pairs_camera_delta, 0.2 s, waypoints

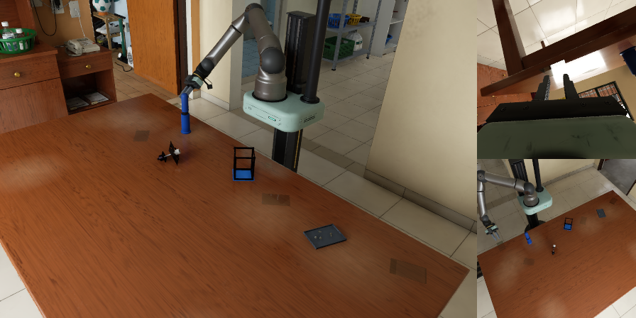R -294 -330 2029, -57 80 -19, 56 22 -80, 26. Base. Camera 848, 4 -85 -53

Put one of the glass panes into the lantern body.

position x=+2 y=+2 z=+3 rotation rx=-7.5 ry=+4.9 rz=+1.1 | base forward=+0 left=+0 turn_left=+0.0
